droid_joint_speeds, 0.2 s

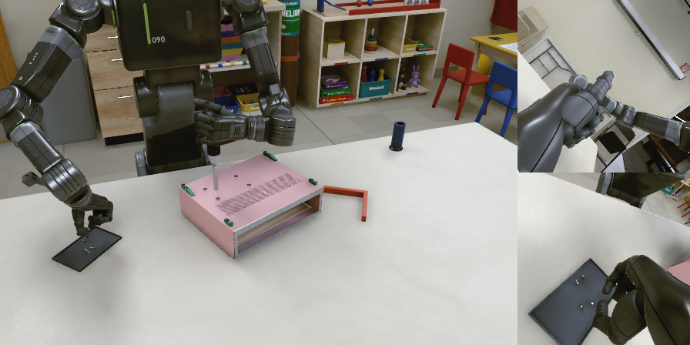R joints 40 40 -52 74 77 -100 -123, 386 -301 57, 8 -13 -99, -84 52 -14, 3, tips 17 34 107, 18 60 108, 7 44 74, -10 40 66, -21 39 59. L joints 20 12 -19 90 114 -79 12, 352 -10 328, -73 -68 9, -68 72 -13, 0, tips 66 -95 80, 21 -42 77, 5 -34 70, -11 -32 68, -29 -46 76. Torso joints 395. Base. Camera 1390 -193 792, -81 27 -52, 32 95 0

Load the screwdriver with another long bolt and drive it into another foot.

[-0.07, -0.13, -0.07, -0.30, -0.15, 0.22, -0.23, 0.97, 0.000, 0.000, 0.000, 0.000, 0.000, 0.000, 0.000, 0.000, 0.000, 0.000, 0.000, 0.000, 0.000, 0.000, 0.000, 0.00, 0.00, 0.00, 0.00, 0.00, 0.00, 0.00, 1.00, 0.000, 0.000, 0.000, 0.000, 0.000, 0.000, 0.000, 0.000, 0.000, 0.000, 0.000, 0.000, 0.000, 0.000, 0.000, 0.000, 0.000, 0.000, 0.00]
